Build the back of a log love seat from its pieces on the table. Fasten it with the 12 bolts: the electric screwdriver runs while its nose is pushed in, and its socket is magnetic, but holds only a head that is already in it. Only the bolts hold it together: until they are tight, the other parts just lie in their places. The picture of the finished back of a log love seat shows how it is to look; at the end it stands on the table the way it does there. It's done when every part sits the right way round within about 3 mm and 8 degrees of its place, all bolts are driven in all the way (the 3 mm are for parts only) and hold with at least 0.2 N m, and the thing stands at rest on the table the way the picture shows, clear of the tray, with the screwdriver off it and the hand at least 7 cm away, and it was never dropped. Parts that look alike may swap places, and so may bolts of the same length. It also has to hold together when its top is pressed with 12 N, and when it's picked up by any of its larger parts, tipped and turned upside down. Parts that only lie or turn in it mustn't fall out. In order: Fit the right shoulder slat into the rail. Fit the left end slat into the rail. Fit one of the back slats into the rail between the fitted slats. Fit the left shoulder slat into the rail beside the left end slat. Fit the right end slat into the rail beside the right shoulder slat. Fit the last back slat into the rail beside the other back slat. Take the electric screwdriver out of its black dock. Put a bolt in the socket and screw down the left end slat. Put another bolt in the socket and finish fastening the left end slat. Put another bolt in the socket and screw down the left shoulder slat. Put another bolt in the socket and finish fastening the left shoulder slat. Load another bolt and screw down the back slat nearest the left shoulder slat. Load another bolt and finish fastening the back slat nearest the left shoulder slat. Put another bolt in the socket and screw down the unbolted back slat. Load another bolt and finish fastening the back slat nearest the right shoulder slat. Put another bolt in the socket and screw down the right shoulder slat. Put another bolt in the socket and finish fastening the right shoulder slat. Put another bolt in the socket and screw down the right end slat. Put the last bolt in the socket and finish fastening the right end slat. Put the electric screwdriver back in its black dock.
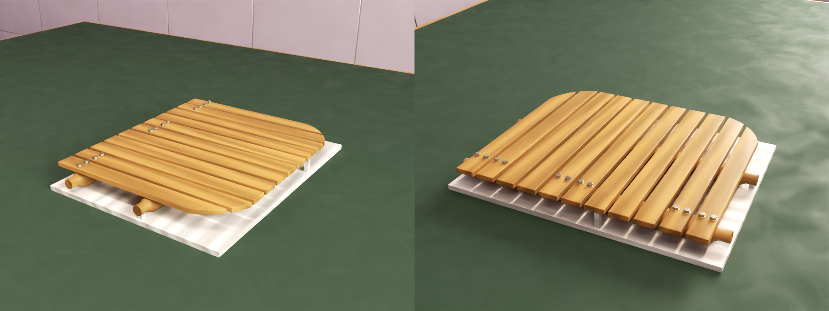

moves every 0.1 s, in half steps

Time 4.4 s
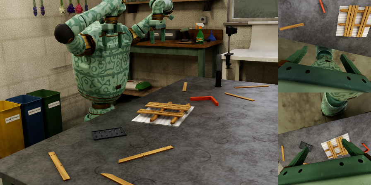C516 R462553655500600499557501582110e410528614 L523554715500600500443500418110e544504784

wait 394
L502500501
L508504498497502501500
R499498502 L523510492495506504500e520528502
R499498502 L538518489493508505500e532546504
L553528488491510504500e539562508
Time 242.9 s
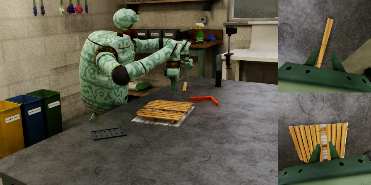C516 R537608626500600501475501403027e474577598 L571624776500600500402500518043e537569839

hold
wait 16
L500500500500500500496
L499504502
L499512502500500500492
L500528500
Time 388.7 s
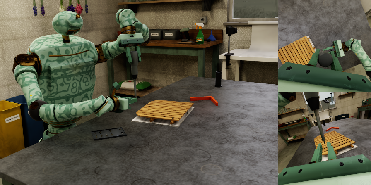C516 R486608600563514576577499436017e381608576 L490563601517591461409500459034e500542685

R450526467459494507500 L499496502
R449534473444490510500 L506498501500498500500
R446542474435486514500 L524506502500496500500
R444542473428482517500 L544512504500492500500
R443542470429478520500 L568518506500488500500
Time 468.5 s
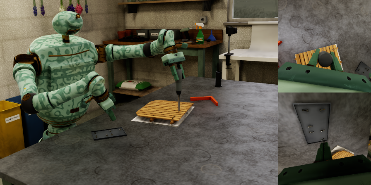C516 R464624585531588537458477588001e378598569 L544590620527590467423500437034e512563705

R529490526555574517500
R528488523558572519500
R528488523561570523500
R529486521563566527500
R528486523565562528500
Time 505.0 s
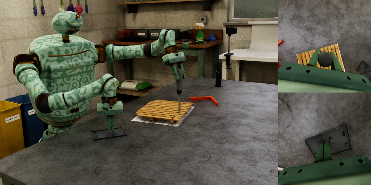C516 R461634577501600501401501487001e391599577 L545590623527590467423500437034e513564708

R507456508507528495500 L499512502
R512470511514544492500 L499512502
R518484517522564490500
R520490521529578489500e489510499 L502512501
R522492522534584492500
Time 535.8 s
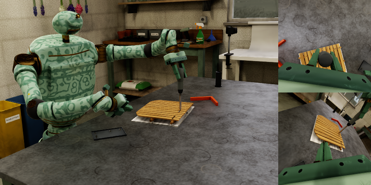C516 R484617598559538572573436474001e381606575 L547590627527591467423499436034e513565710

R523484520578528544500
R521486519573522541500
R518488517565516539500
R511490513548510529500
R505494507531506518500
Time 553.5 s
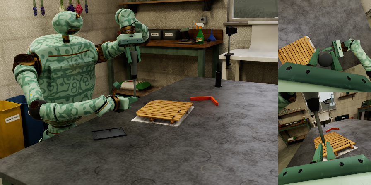C516 R488607601564511576577499436011e383607576 L490563600517591462409500459034e500542684

R468508471476496486507
R468512475456492475500 L499496502
R476514486442486465500 L504498505
R482518492431480459500 L520500514500498500500
R484520496426474456500 L537504523500496500500
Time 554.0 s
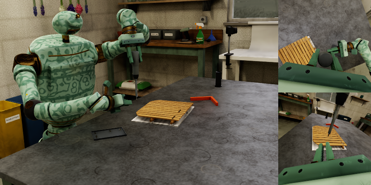C516 R481611596561529574576451457010e378606574 L493563601518591462409500458034e501543685

R482522495423470454500 L561510535500492500500
R481520496423466457503 L578516542500490500500
R480520495425462458503 L588518548500488500500
R481520494426458460503 L590518549500488500500e525530544
R481522494429452462495 L592516548500486500500
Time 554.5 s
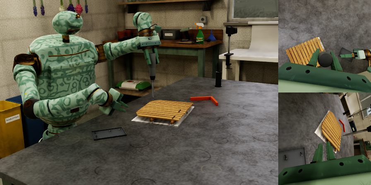C516 R477616594554555564551418527006e378605573 L514568612521591464414500449034e508549696

R481520494431448463500 L592518548500486500500
R478518494432444466500 L590520551501488498500
R478518494433442469500 L589526553501488498500
R479518493438438472500 L587534549500488500500
R479518493439434474500 L585542546500488500500
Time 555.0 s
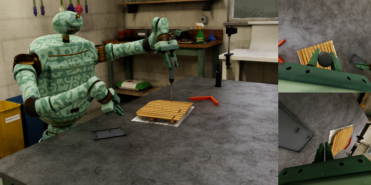C516 R472622593542575550498445584006e379603572 L538576624525591466420500440034e512556707

R480516491441430478500 L569544537500490500500
R481516494445428480500e518496505 L550540529
R479518493447424484500 L528526516500496500500
R476518493449422485500 L510512506
R475516491451420489500 L501502503
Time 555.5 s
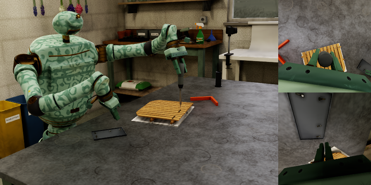C516 R466626590528590533434493575006e383601573 L548584629526591468423500437034e513561711

R477516492454418492500
R479516493458416497500
R477516492461414501500e516498509 L497496501
R477514492463414504500
R479512493467414506500
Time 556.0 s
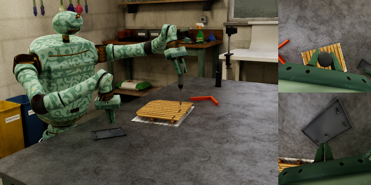C516 R461631588510599513401510507006e387600574 L548585629526591468423500437034e513562711

R481512494472422509500
R483510493478432510500
R487506495486452508500
R492502498491470504500
R496500500496486502500
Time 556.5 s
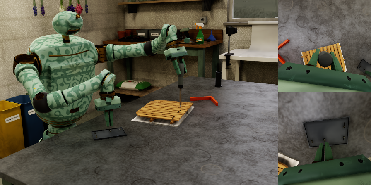C516 R458633587501600500408501460006e389599575 L548585629526591468423500437034e513562711

hold
hold
hold
hold
hold
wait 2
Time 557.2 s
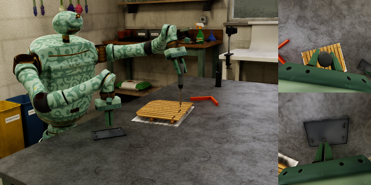C516 R458633587500600501408500460006e389599575 L548585629526591468423500437034e513562711

hold
hold
hold
hold
hold
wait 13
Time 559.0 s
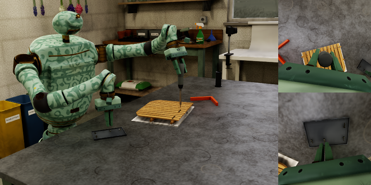C516 R458633587500600501408500460006e389599575 L548585629526591468423500437034e513562711

hold
hold
hold
hold
hold
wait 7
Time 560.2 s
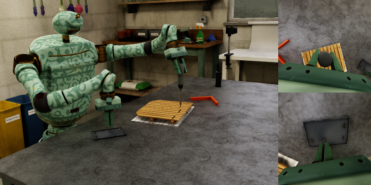C516 R458633587500600501408500460006e389599575 L548585629526591468423500437034e513562711

hold
hold
hold
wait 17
R497502501 L499500502
R497510501 L499504502
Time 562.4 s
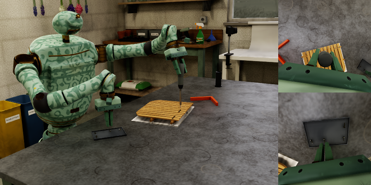C516 R458633587500600501408500460006e389599575 L548585629526591468423500437034e513562711

R497518501 L502508501
R498526499 L502510501499500497500
R498524499 L499510502
R497518501498502499494 L498508503500500500500
R499510502 L499504502
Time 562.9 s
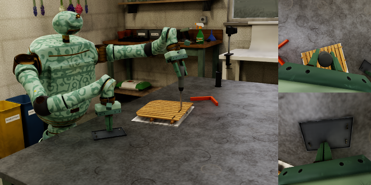C516 R457639587501600500408501461001e388603577 L549588630527591467423500437034e513564712

R499506502 L497502501
L498506499
L500508500
L500510500
L500510500
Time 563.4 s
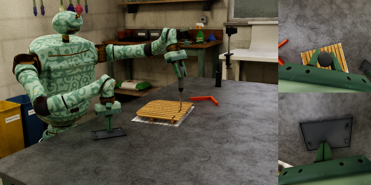C516 R457639587501600500408501461001e388603577 L548589630527591467423500437034e513564712

hold
hold
hold
hold
hold
R499506502502500501514
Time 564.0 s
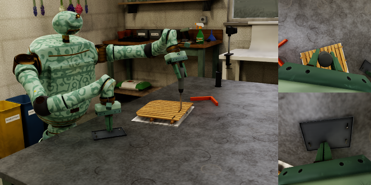C516 R457639587501600500408501461001e388603577 L548590629527591467423500437034e513565712

R499506502502500501508 L500498500
L500502500
R497498501 L500506500
R497492501 L500510500
R500478500 L500512500
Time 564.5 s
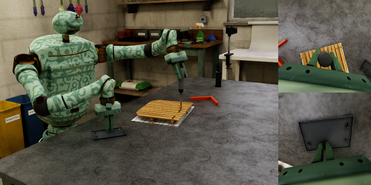C516 R457639587500600500408501461009e388603577 L548591629527591467423500437034e513565712

R502464501 L500512500
R500466500 L502512501
R499478502
L502510501
L500510500
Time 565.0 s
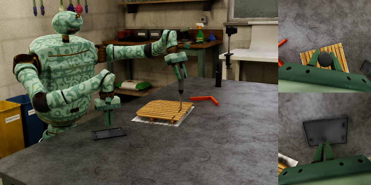C516 R457633587500600500408501461009e389598575 L548591629527591467423500437034e514565713

L500512500
hold
hold
hold
L503512499
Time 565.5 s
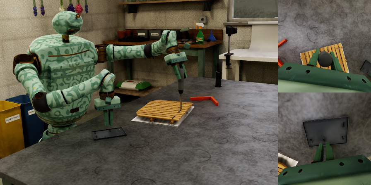C516 R457633587500600500408501461009e389598575 L548591629527591467423500437034e514566713

hold
L502512501
L502514501
hold
L503514499
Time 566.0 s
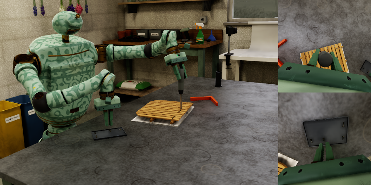C516 R457633587500600500408501461009e389598575 L548592629527590467423500437034e514566713

L503516499
hold
hold
hold
L500516500
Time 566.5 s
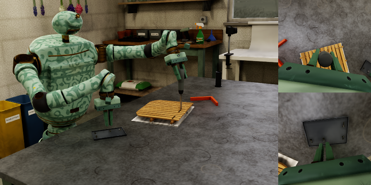C516 R457633587500600500408501461009e389598575 L548592629527591467423500437034e514566713

hold
hold
hold
hold
L503514499
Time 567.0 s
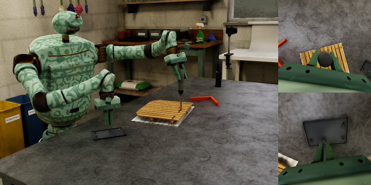C516 R457633587500600500408501461009e389598575 L548592629527590467423500437034e514566713

hold
hold
hold
hold
hold
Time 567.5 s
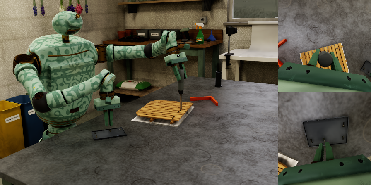C516 R457633587500600500408501461009e389598575 L548592629527591467423500437034e514566713

hold
hold
hold
hold
hold
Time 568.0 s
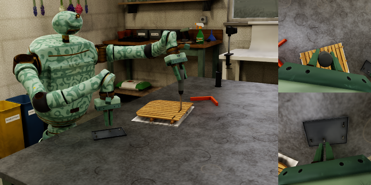C516 R457633587500600500408501461009e389598575 L548592629527591467423500437034e514566713

hold
hold
hold
hold
hold
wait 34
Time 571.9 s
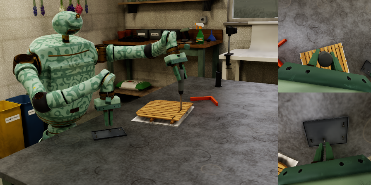C516 R457633587500600500408501461009e389598575 L548592629527591467423500437034e514566713

hold
hold
hold
hold
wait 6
L502506501500498500500
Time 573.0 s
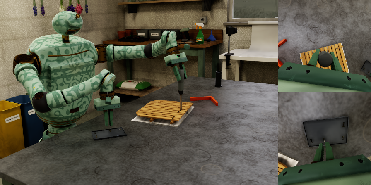C516 R457633587500600500408501461009e389598575 L548592629527591467423500437034e514566713

L502500501500494500500
L502490501500494500500
R500498500 L502478501
L502478501
L499480502
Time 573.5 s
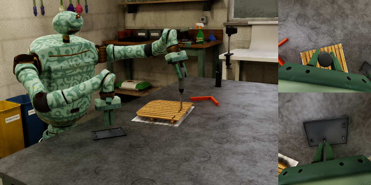C516 R457633587500600501408500461009e389598575 L549589629528591468425500434034e513564712

hold
hold
hold
R499500502500500500503
R499506502500500500503
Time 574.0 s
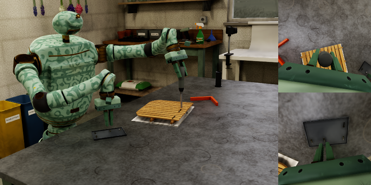C516 R457633587500600501408500461012e389598575 L549589629528591468425500434034e513564712

R497514501500500500496
R498520499
R498524499
R499524502
R499518502
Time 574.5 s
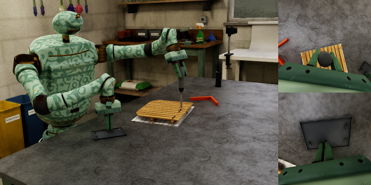C516 R457638587500600501408500461006e388602576 L549589629528591468425500434034e513564712

R499510502
R499504502498500499504 L497496501
R500502500498500499504
hold
R498502499500500500490
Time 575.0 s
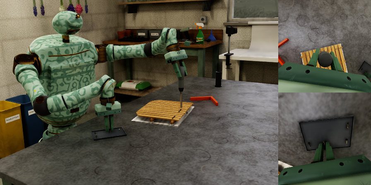C516 R457639587501600500408501461010e388603577 L549589629528591468425500434034e513564712

hold
hold
hold
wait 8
R498500499 L499494502
R498494499 L498488499
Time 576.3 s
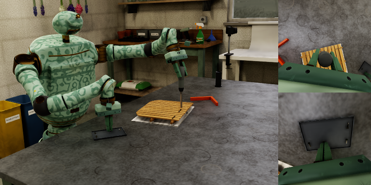C516 R457639587500600500408501461001e388603577 L549588629528591468425500434034e513564712

R498482499 L497476498
R500466500 L487460495500502500500
R499456502503502499500e508474491 L475450491500504500500
R502456505504512498500 L460450482500506500500
R506462506506524497500 L447456472500508500500
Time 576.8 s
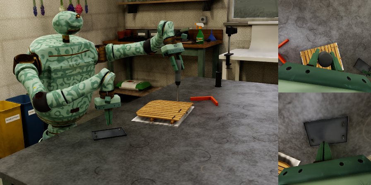C516 R458631587502600502406502466001e389598574 L543579626527591467423500437034e513559709

R509474508510538494500 L434466467500512500500
R511484509517550491500 L426470465500514500500
R515490511521562491500 L419470464500514500500
R517492510526568491500e489510499 L418468463500514500500
R521490512529572493500 L419468464500514500500
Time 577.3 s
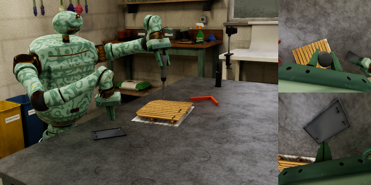C516 R462627589513598516402510518001e387596573 L523571617523591465416500446034e510553702

R521490512530572496500 L419466461500514500500
R519492511531570499500 L414468458500512500500
R519492511534570501500 L408472455500512500500
R518490513536568505500e490514501 L403474452498512499500
R518490513538566506500 L404478455498510499500
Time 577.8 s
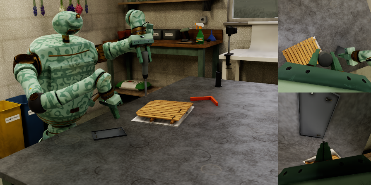C516 R468625592526591532433494574001e385598572 L500564605519591462410500456034e505546691

R520490514541566509500 L419486464500508500500
R519490511542566510500 L442492476
R518490513543562513500 L470494488
R518490513547560515500 L489494496
R519488511547558518500
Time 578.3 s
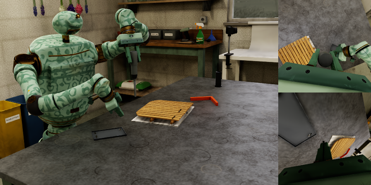C516 R473623595539579547485455588001e382601572 L490563600518591462409500458034e500542684

R519490511548558520500
R516490512550554521500
R516488512553552523500
R517488510555550524500
R519488511556548527500
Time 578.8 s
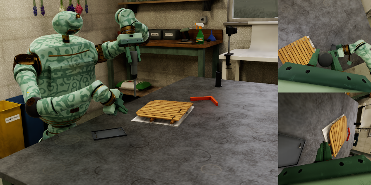C516 R478620597549563560535423553001e381603573 L490563600518591462409500458034e500542684

R518488513555544529500
R518488513558542531500
R516488512560540532500
R516488509560536532500
R516486509559532534500
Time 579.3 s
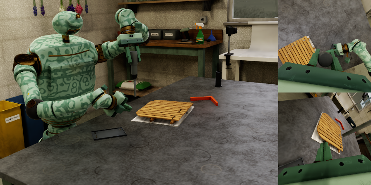C516 R482618600557544569566426492001e380606574 L490563600518591462409500458034e500542684

R517486510563530535500
R517488510563528535500
R517488510564524536500
R516488509563520538500
R516488509560516536500
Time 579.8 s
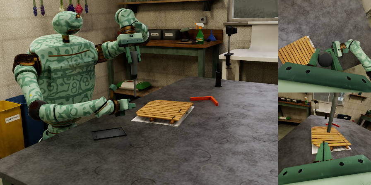C516 R487615602562522575578471445001e382608577 L490563600518591462409500458034e500542684

R512490507549512530500
R510492506540508523500
R507494504528506516500
R502494504516504509500
R501496503507502504500
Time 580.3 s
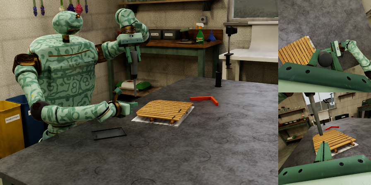C516 R489613603564511576577500436001e384609578 L490563600518591462409500458034e500542684

R499498502502500501500
hold
hold
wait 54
R499490502
R498482503
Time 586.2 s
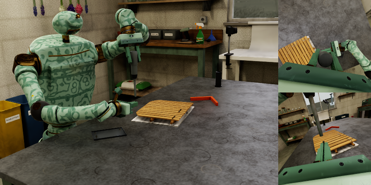C516 R489612603564511576577500436001e384609578 L490563600518591462409500458034e500542684

R498478503
R499482502
R497486501
R497488501
R497488501
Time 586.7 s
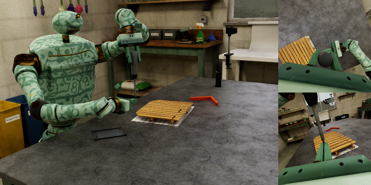C516 R489609603564511576577500436001e383608577 L490563600518591462409500458034e500542684

R499488502
R502490501
R500490500
R499486502
R499482502
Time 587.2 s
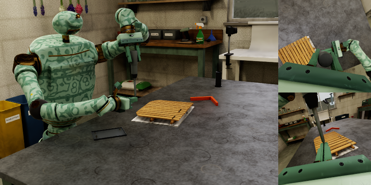C516 R489607603564512576577500436001e383607577 L490562600518591462409500458034e500542684

R499482502
R499482502
hold
hold
R500494500
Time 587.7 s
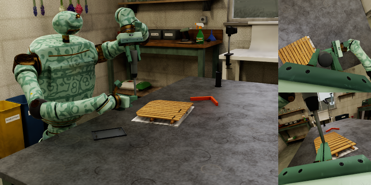C516 R489605603564512576577500436001e383606576 L490562600518591462409501458034e500541684

R500500500
R499504502
R496504502
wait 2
R499498502
hold
